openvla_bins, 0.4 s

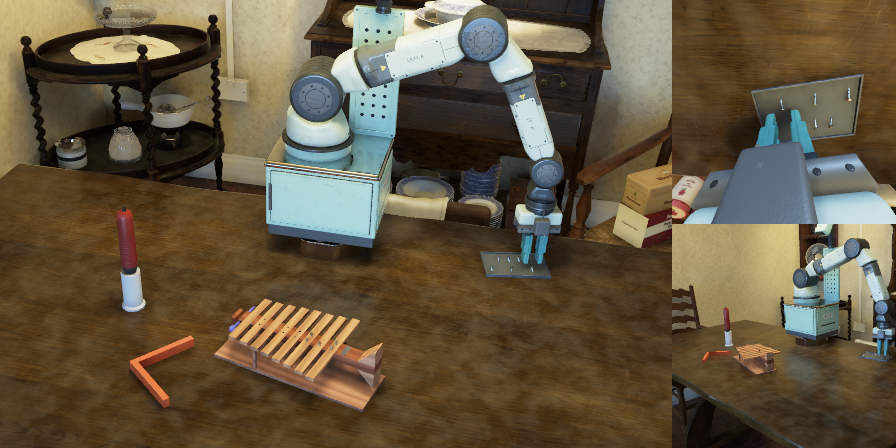R 450 74 1936, -3 88 47, -100 -1 -4, 21. Camera 1072, 4 -86 -51

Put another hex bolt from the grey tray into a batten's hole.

128 132 130 128 128 128 30
